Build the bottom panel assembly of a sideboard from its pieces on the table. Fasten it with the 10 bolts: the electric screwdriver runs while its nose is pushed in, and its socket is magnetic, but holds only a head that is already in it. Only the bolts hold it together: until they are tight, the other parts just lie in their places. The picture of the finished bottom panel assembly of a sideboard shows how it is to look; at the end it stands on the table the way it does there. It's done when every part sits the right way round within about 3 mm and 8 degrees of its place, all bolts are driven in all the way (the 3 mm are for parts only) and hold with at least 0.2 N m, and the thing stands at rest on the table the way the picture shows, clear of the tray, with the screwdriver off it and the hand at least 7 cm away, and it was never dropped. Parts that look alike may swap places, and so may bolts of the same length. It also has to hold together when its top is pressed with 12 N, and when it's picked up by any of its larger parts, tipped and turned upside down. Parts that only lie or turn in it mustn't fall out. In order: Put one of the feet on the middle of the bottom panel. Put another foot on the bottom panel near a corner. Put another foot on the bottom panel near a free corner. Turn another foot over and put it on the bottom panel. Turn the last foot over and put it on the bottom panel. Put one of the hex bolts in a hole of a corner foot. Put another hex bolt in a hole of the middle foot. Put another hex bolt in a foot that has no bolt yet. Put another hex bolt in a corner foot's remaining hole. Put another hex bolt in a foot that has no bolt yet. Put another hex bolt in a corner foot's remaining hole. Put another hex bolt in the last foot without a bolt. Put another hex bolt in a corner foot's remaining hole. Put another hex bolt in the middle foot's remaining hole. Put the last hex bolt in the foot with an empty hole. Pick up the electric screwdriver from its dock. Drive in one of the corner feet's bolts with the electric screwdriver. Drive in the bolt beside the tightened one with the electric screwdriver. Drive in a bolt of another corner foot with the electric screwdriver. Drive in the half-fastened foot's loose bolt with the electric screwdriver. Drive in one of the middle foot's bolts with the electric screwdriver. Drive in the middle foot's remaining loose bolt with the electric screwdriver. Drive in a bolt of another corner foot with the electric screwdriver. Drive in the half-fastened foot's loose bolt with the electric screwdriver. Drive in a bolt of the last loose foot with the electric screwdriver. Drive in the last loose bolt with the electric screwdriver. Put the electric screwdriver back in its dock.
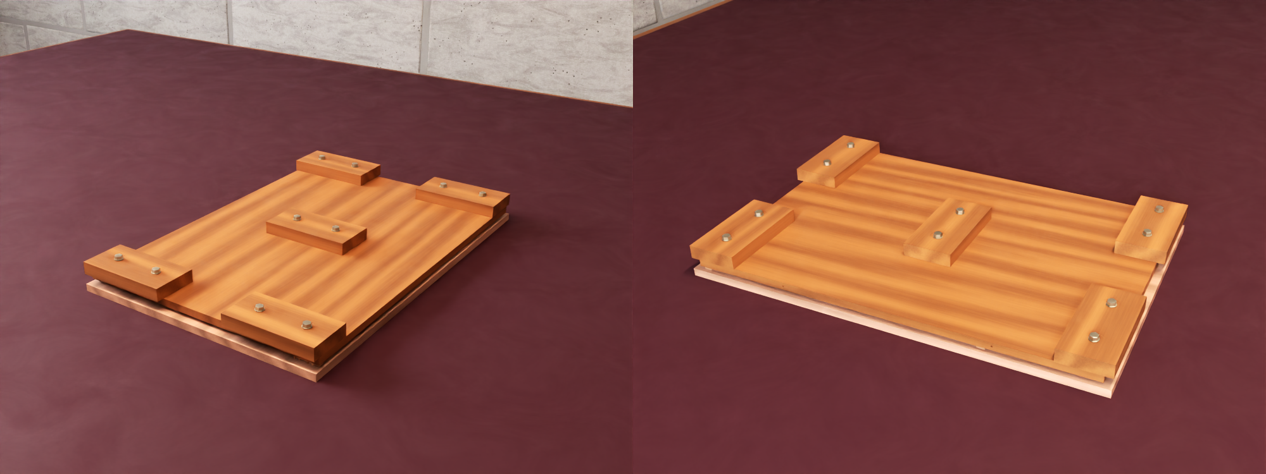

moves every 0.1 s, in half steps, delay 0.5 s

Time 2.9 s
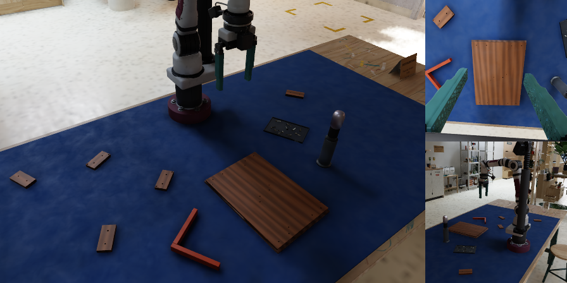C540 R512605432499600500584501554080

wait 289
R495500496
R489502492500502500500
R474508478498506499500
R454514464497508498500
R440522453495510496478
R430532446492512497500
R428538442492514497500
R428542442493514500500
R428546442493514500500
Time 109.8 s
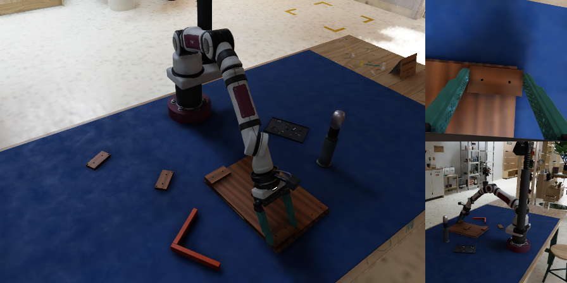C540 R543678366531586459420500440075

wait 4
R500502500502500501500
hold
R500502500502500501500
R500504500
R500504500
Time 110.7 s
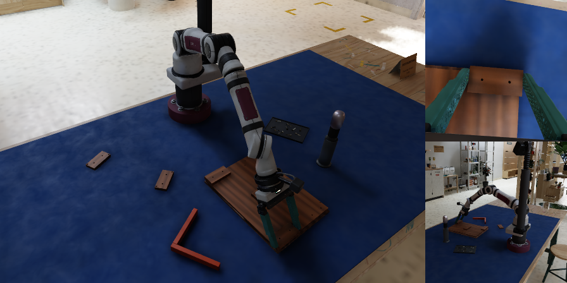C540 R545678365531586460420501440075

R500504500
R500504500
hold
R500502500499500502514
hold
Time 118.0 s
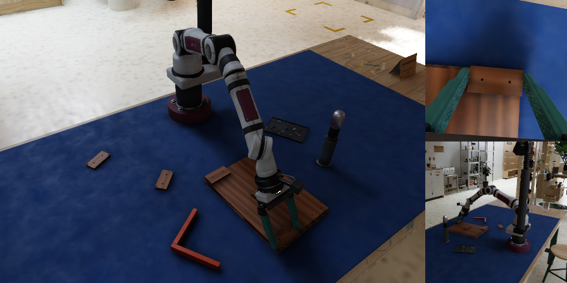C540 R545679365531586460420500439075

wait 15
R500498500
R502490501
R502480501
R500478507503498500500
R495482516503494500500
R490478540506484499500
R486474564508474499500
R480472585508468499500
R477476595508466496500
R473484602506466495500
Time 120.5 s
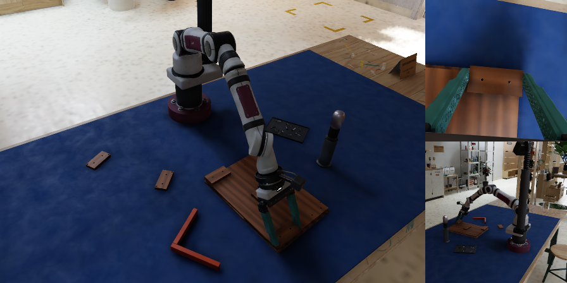C540 R545676365531587461421501439075

R468492601504468495500
R467502600498470496500
R463512597495474496500
R461524590494478498500
R463532582494482501500
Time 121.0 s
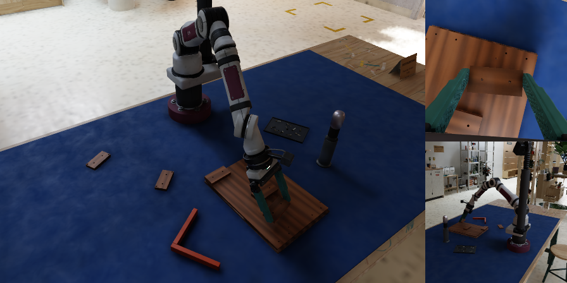C540 R541670382540587472435504424075

R472536562496486502500
R480538540496492502500
R490530520
R496520509500498500500
R499512502
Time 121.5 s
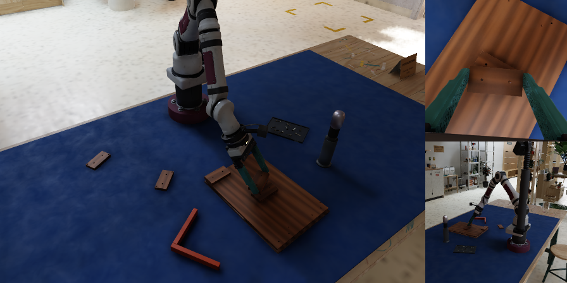C540 R533670405548585479454504411075

hold
hold
R502500501500500500514
hold
R500500500
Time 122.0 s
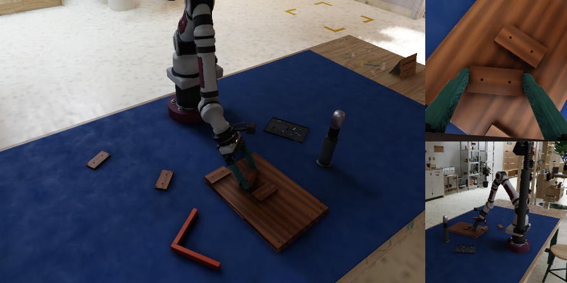C540 R528678416549585480462500408075

hold
hold
hold
hold
hold
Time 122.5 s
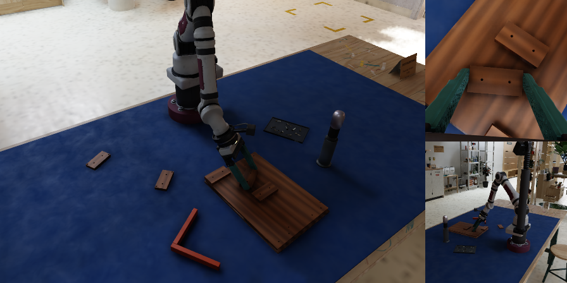C540 R528679416549585480462500407080

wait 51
R500492500
R500482500
R500480500
R500484500500496500500
R502482501500490503500
R503474500502480504478
R501468498502472504500
R497472500501466506500
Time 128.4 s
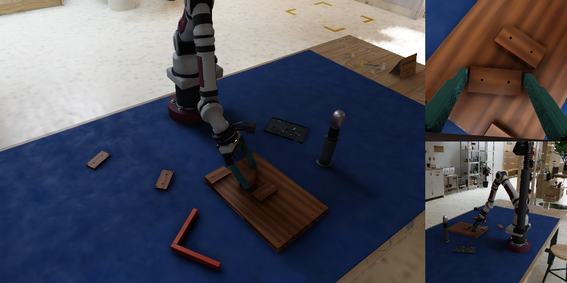C540 R528677416549585480462500407080

R498476503502464507500
R498480503501464508500
R498482503500464507500
R499484502500464507500
R499488502501464506500
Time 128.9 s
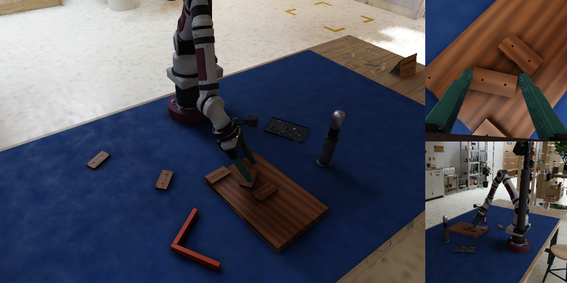C540 R528671416550586488477500403059

R499490502500464507500
R499492502500462507500
R499494502498462506500
R499496502498464506500
R499498502498464506500
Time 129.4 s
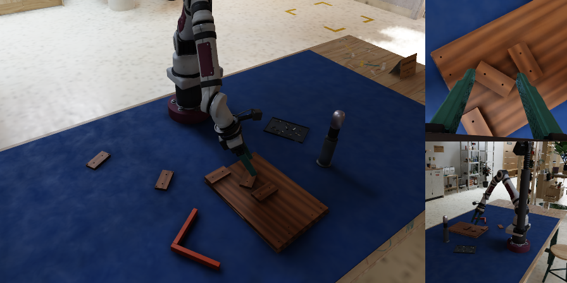C540 R527666416545589504509500400058

R500498500496464505500
R500500503496464505500
R500504503495464506500
R499506502495464506500
R499508502496464505500
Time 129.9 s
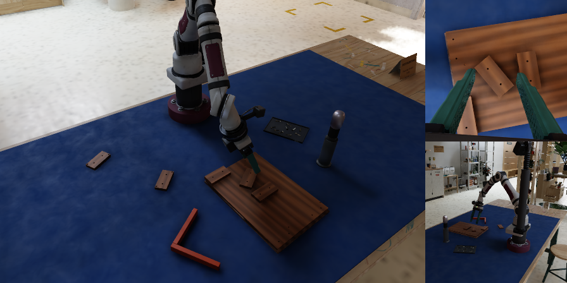C540 R527664417536592517541501409058

R499510502495464504500
R499512502495464504500
R499514502495464504500
R499518502495466504500
R499522502493468502500
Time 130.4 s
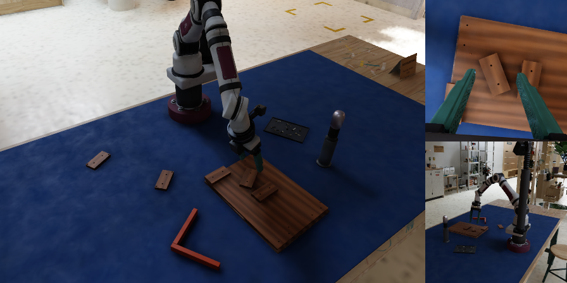C540 R527665417524594523569501427058

R500520500495476504500
R500512500496486502500
R500506500497494500500
R500502500500498500500
hold
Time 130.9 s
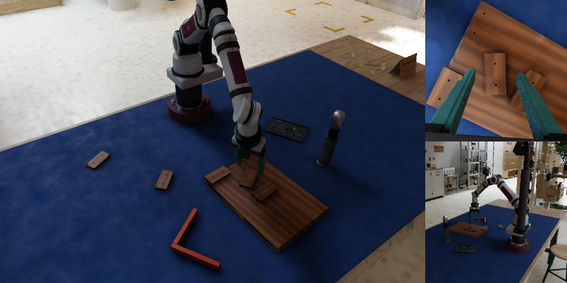C540 R527668418513596525588500453058

hold
hold
hold
hold
hold
